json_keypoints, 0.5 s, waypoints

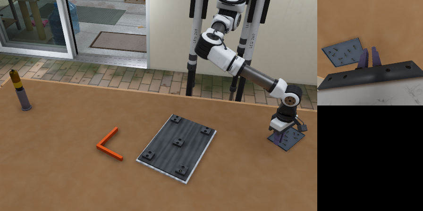R 751 242 818, 5 5 -100, 72 -69 0, 12. Base. Camera 1622 -109 1671, -76 -13 -64, -17 98 1
{"arm": {"points": [744.4, 236.2, 937.5, 739.1, 253.1, 817.8, 762.2, 230.9, 817.9]}, "base": [0.0, 0.0, 0.000]}

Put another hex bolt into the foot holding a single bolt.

{"arm": {"points": [730.0, 304.5, 905.4, 711.4, 307.2, 785.8, 734.5, 285.1, 786.0]}, "base": [0.0, -0.1, 0.000]}
